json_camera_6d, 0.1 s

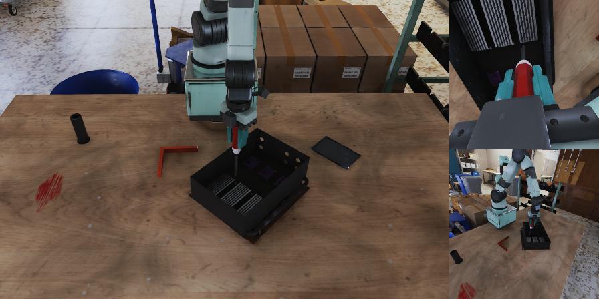R 37 -27 1060, -1 74 67, -73 -46 50, 27. Camera 897, 0 -74 -67
{"arm": {"position": [0.037, -0.027, 1.060], "rotation": [-0.680, 0.491, -0.545, -0.734, -0.462, 0.499], "gripper": 0.027}}

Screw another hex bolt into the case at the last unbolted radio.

{"arm": {"position": [0.037, -0.011, 1.075], "rotation": [-0.680, 0.493, -0.544, -0.734, -0.460, 0.500], "gripper": 0.000}}
